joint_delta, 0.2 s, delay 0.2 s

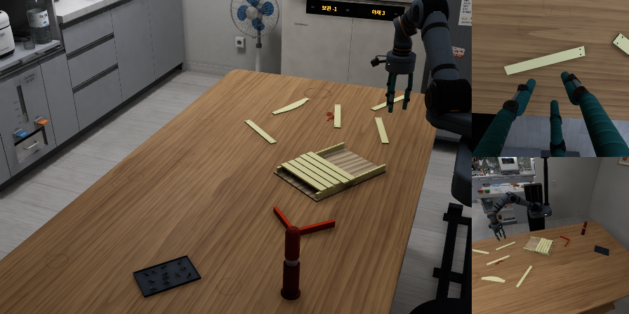R joints 20 45 45 78 -18 66 51, 393 -456 102, 0 0 -100, 72 -70 0, 56. Torso joints 703. Base. Camera 183 1482 945, 35 -80 -49, -92 -39 -2

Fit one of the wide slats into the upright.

R525439587410498505527500 B500500500
